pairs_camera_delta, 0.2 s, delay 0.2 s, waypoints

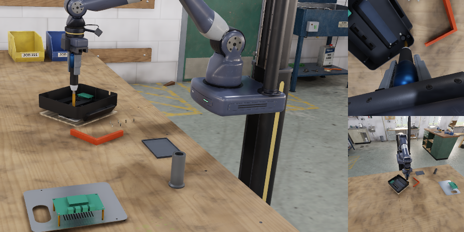R -355 -164 1740, -9 94 32, 63 31 -72, 35. Base. Camera 664, 8 -94 -33

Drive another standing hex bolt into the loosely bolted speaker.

position x=+0 y=+1 z=+1 grip=-35 | base forward=+0 left=+0 turn_left=+0.0
